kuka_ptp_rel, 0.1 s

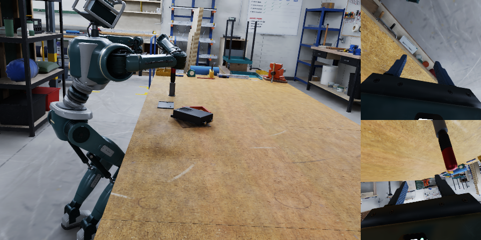R joints 92 13 -76 89 -135 81 -116, 606 25 255, 78 14 -61, -18 98 0, 70. L joints 107 58 -100 107 -81 91 -132, 440 270 142, 0 0 -100, 0 100 0, 70. Torso joints 276. Base. Camera -670 -1625 511, 59 75 -30, 79 -61 6

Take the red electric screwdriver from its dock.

R: PTP_REL {A1 -0.03, A2 0.08, A3 0.02, A4 0.04, A5 0.01, A6 -0.04, A7 -0.01}
L: PTP_REL {A1 0.01, A2 -0.09, A3 0.00, A4 -0.03, A5 0.01, A6 0.02, A7 0.06}
SET_base({forward 0.7, left 0.0, turn_left 1.67})
